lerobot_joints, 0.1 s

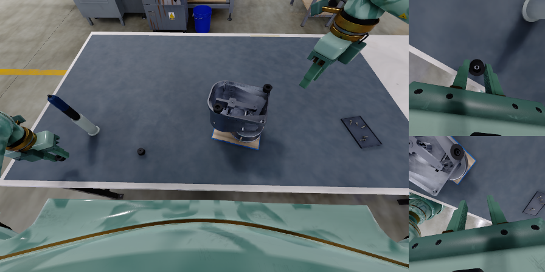R joints 88 54 -71 105 135 -129 56, 472 -281 1051, 0 0 -100, 64 -77 0, 38. L joints -7 40 26 104 90 -130 -120, 313 523 829, 1 1 -100, 39 -92 -1, 28. Torso joints 338. Base. Head 1 62. Camera 130 1 1355, 46 1 -89, 2 -100 0
{"right_j1.pos": 88.2, "right_j2.pos": 53.8, "right_j3.pos": -70.9, "right_j4.pos": 104.9, "right_j5.pos": 134.5, "right_j6.pos": -129.1, "right_j7.pos": 56.4, "right_grip.pos": 35, "left_j1.pos": -6.9, "left_j2.pos": 40.5, "left_j3.pos": 25.7, "left_j4.pos": 104.3, "left_j5.pos": 90.3, "left_j6.pos": -130.0, "left_j7.pos": -119.8, "left_grip.pos": 26, "t1.pos": 338.2, "forward.pos": 0.0, "left.pos": 0.0, "turn_left.pos": 0.0, "pan.pos": 1.2, "tilt.pos": 62.3}

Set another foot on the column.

{"right_j1.pos": 88.2, "right_j2.pos": 53.8, "right_j3.pos": -70.9, "right_j4.pos": 104.9, "right_j5.pos": 134.5, "right_j6.pos": -129.1, "right_j7.pos": 56.4, "right_grip.pos": 35, "left_j1.pos": -6.9, "left_j2.pos": 48.8, "left_j3.pos": 21.2, "left_j4.pos": 110.6, "left_j5.pos": 102.3, "left_j6.pos": -133.8, "left_j7.pos": -100.7, "left_grip.pos": 1, "t1.pos": 338.2, "forward.pos": 0.0, "left.pos": 0.0, "turn_left.pos": 0.0, "pan.pos": 1.2, "tilt.pos": 62.3}
